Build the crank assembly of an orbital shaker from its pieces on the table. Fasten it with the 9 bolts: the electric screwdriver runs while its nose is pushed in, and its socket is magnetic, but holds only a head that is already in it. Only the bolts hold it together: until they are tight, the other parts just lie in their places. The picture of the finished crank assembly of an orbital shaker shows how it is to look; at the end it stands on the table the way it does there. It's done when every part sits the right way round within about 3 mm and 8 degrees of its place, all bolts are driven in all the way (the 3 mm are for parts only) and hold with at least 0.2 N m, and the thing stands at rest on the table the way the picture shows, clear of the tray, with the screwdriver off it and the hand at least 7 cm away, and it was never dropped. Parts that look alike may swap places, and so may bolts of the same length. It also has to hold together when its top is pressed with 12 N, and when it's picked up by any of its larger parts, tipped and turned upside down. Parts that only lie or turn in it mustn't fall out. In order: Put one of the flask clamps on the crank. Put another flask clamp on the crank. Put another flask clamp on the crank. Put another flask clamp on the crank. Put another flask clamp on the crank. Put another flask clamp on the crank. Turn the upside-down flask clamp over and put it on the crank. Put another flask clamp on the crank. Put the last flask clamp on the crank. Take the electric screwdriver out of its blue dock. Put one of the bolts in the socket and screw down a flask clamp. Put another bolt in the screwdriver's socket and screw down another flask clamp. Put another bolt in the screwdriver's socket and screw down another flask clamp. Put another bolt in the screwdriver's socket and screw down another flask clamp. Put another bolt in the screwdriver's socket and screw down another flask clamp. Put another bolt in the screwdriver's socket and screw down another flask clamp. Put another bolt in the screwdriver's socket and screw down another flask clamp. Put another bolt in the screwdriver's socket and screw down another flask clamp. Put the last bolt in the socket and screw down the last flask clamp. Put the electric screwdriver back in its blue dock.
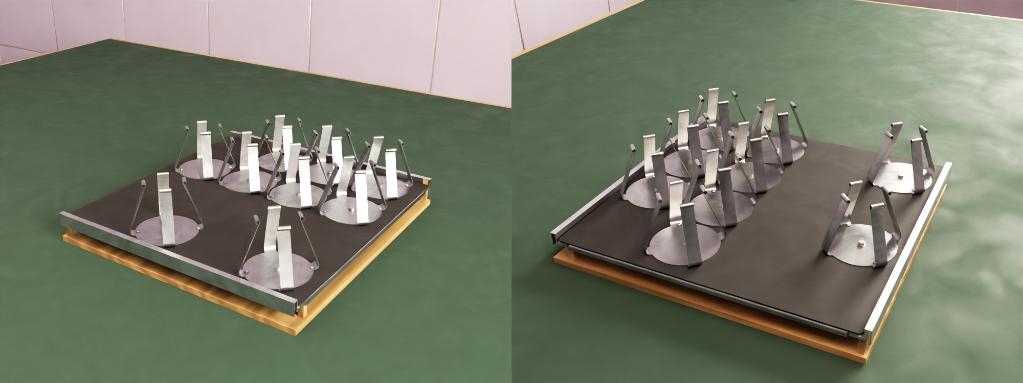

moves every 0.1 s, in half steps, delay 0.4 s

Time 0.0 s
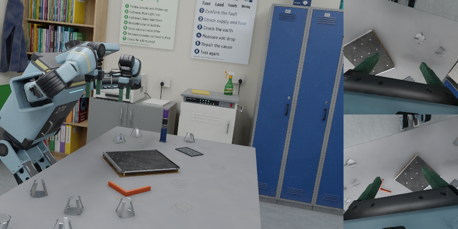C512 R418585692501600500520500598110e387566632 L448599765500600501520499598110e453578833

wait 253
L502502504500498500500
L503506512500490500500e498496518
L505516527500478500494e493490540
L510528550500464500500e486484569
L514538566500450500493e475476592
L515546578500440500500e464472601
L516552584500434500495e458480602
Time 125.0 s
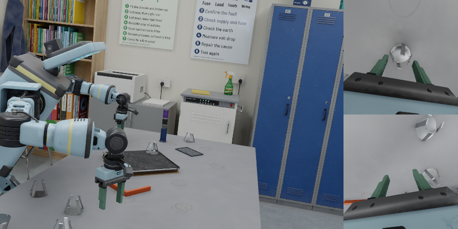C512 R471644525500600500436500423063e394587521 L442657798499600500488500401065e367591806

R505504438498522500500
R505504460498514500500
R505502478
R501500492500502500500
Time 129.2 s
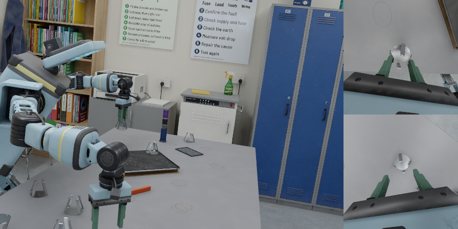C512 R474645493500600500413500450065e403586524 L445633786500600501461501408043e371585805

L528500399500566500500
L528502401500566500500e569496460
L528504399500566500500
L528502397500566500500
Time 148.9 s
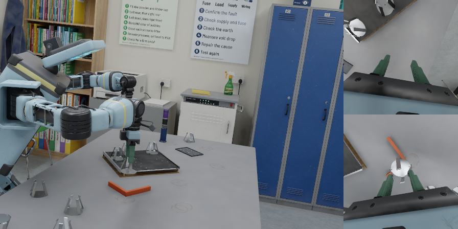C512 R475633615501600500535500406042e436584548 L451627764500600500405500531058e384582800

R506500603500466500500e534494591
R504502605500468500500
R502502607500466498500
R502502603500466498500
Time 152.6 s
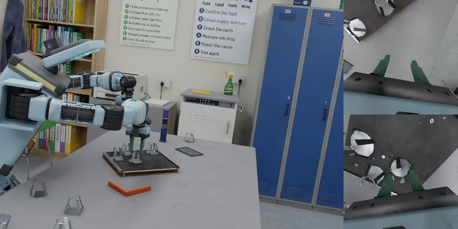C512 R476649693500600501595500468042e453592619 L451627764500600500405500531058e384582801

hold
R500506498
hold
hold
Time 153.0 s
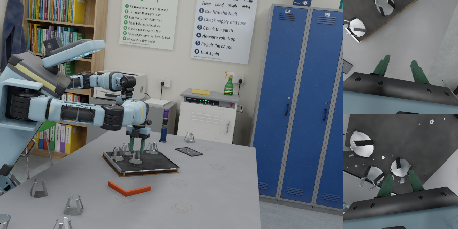C512 R476650694500600501595500468042e453592620 L451627764500600500405500531058e384582801

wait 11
R502506500
R504504498
R504504500
hold
R500502502
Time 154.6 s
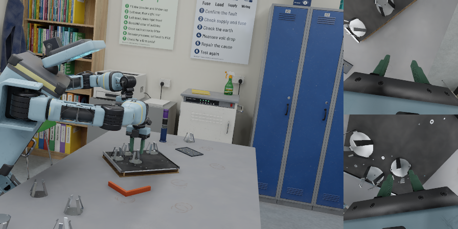C512 R476650693500600501595500468042e453592620 L451627764500600500405500531058e384582801

R498502500500498498500
hold
R500502498
R502502498
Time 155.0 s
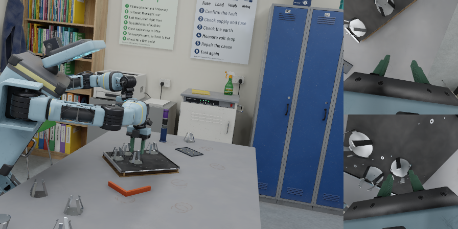C512 R477651693499600500595501468042e452592620 L451627764500600500405500531058e384582801

hold
hold
R502502500
hold
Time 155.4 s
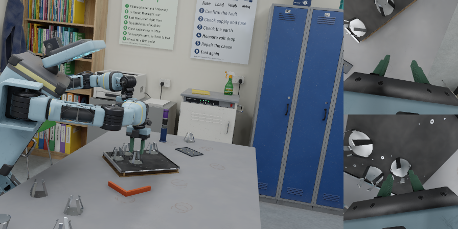C512 R477651693500600501595500469042e453592620 L451627764500600500405500531058e384582801

hold
R502504500
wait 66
R502504500500500500515
hold
hold
hold
R500498500
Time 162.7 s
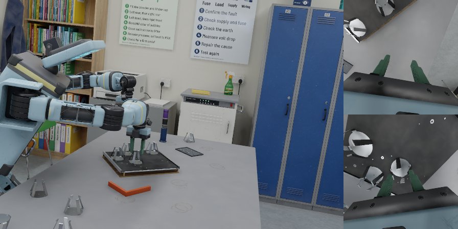C512 R477651693500600501595500468042e453592620 L451627764500600500405500531058e384582801

R498492500
R498486500
R498474500
R500466500
R500462502
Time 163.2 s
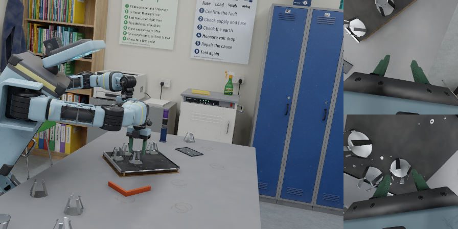C512 R477651693500600501595500468057e453593620 L451627764500600500405500531058e384582801

R500466500
R500474500
R500486500
R500494500
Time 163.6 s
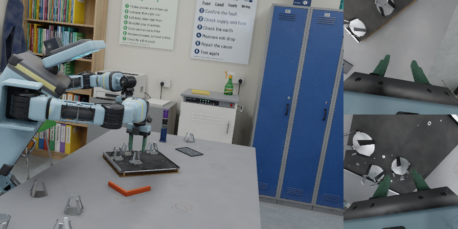C512 R477646693500600501595500468057e453590620 L451627764500600500405500531058e384582801

hold
hold
hold
hold
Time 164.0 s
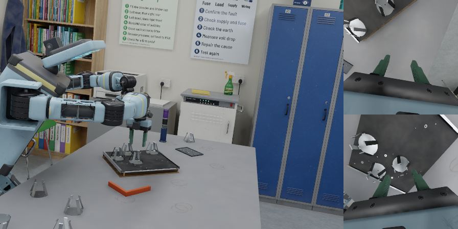C512 R477641693500600501595500468057e453587620 L451627764500600500405500531058e384582801

hold
B500502498
B501505492
B502511485
B502516477
B503522470
B504526464
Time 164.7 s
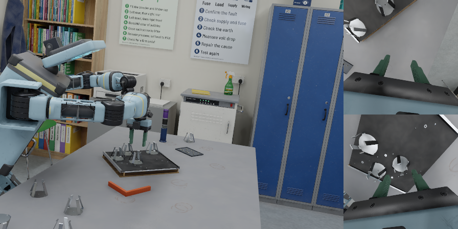C512 R477640693500600501595500468057e453587620 L451627764500600500405500532058e385582801

B505529459
B506532454
B506534451
B506536449
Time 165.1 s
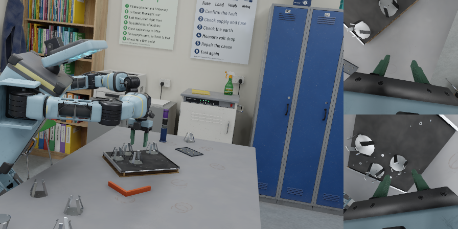C512 R478640691500600501593500462057e450587619 L458627763500600500407500538058e393582804

B507537448
B507536449
B506534451
B505533453
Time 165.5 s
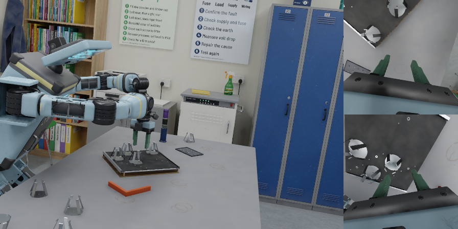C512 R482640686500600501587500450057e444587619 L471627761500600500413500550058e413582810

B505530457
B505526463
B504522469
B503517475
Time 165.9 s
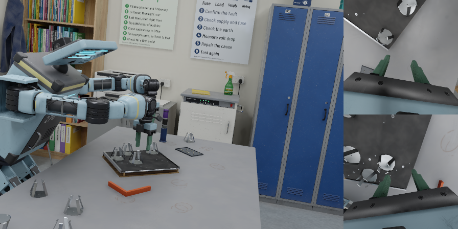C512 R485640681500600501578500438057e437587620 L485627756500600500422499562058e435582813

B501512482
B500507490
hold
hold
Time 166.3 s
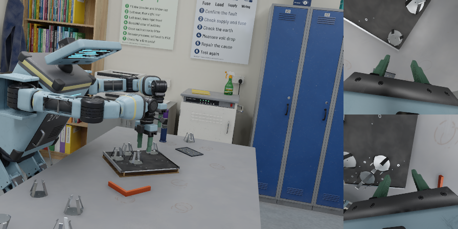C512 R486640676500600501570500429057e432587621 L496627751500600500430499571058e452582813

hold
hold
hold
hold
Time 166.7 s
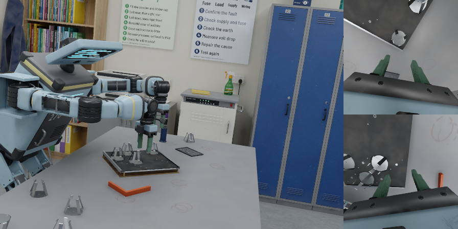C512 R486640675500600501568500426057e430587622 L498627749500600500432500573058e458582813

hold
hold
hold
hold
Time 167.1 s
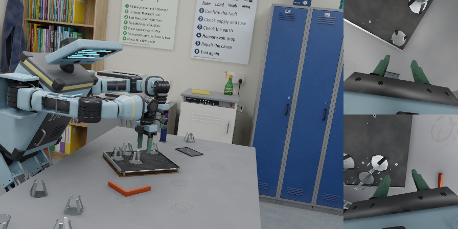C512 R486640674500600501568500426057e430587621 L498627749500600500432500573058e457582813

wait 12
R500500498
R495500489500504500500
R488500479500510500504
R479504457500518500500
R471506436500526500500
R465506419500532500500
R460504411500534500500
R455506404500536502500
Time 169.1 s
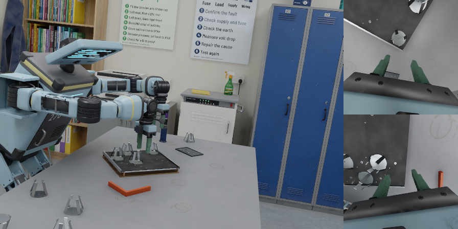C512 R485640672501600501565500424060e429587619 L498627749500600500432500573058e457582813

R455506404500538502500
R455506404500538500500
R457506406500536500500
R456506408500536502500
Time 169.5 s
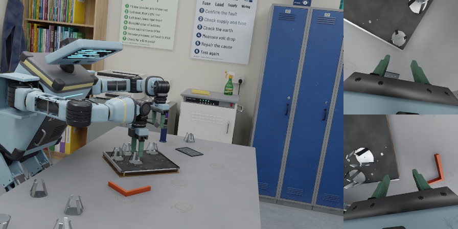C512 R479641659501600500550500413061e422588602 L498627749500600500432500573058e457582813

R454506408500536502500
R456504408500536502500e430494446
R459500407500538500504
R460500407500538500500
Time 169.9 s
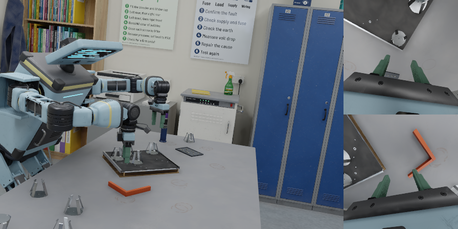C512 R468643635502600500521500402061e409589585 L498627749500600500432500573058e457582813

R459504407500536502500
R457504404500536502500
R455502402500536500500
R455502404498536500500
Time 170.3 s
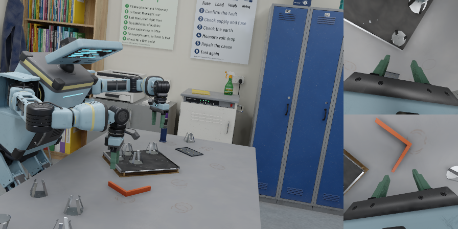C512 R459643615501600500493500400065e393589574 L498627749500600500432500573058e457582813

R455504406498536500500
R455508406500538500500
R456508408500536500500
R462506415500532500500e451490490
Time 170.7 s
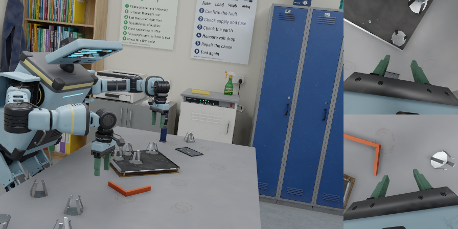C512 R449644595501600501466501406065e377589566 L498627749500600500432500573058e457582813

R467502424500528500500
R476496443500522500500
R484496464498514500500
R492500483
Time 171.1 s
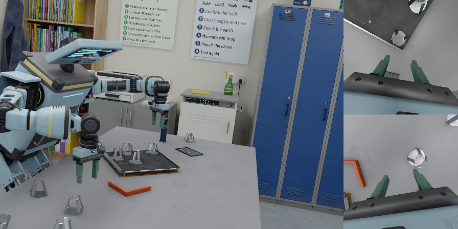C512 R439645574501600500441501419065e363589562 L498627749500600500432500573058e457582813

hold
hold
hold
hold
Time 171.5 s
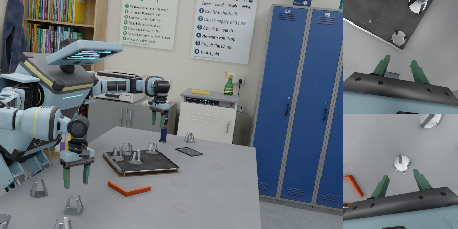C512 R433645562501600500429501430065e356588561 L498627749500600500432500573058e457582813

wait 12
R500504500
R500510500
R500520500
R500528502502500502500
R498534502502498502500
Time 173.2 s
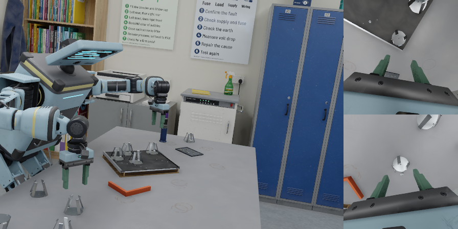C512 R433645561501600499429500430065e356588561 L498627749500600500432500573058e458583813

R498538504
R500534504
R500526502
R500518500
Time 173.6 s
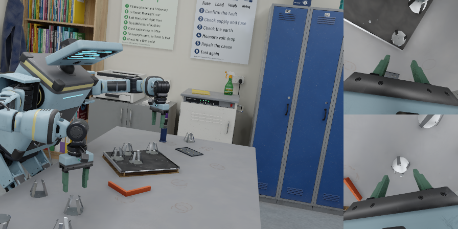C512 R433649561501600500429500430065e356589561 L498627749500600500432500573058e457583813

R500510500
R500504502
hold
hold
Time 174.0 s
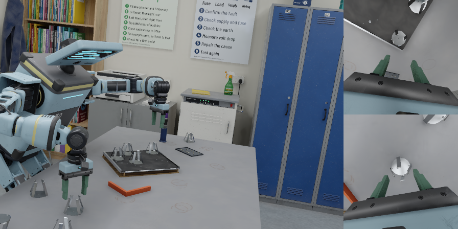C512 R433656562500600500429500429065e357591561 L498627749500600500432500573058e457583813

hold
hold
hold
hold
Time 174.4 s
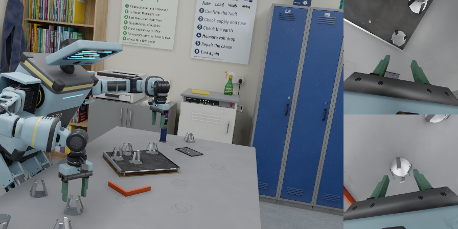C512 R433657562500600500429500429065e357591561 L498627749500600500432500573058e457583813

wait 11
R500500500500500500460
R500500500500500500460
R500500500500500500460
R500500500500500500460
R500500500500500500490
R500500500500500500490
R500496500500500500490
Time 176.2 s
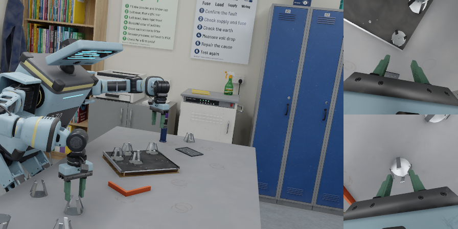C512 R433657562500600500429500429043e357591561 L498627749500600500432500573058e457583813

R500490500
R502474500
R500454500
R500438500
R502430500
R504428504500498500500
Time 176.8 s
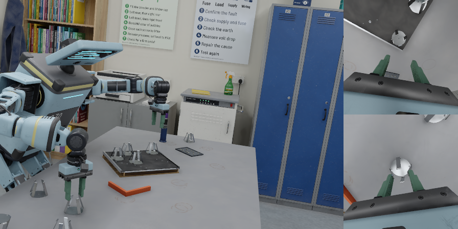C512 R433656562500600500429500429042e357591561 L498627749500600500432500573058e457583813

R504436517500492500500e506478501
R506452537500482500500
R513472560500472500500
R517488578500462502500
